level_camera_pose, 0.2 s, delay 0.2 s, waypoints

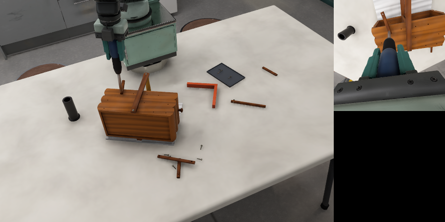R -219 604 884, -5 100 -5, 98 4 -18, 34. Camera 920, -5 70 71, 100 8 0
R445651471495600495598504482034

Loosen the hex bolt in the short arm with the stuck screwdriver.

R445653472496600495598503482000
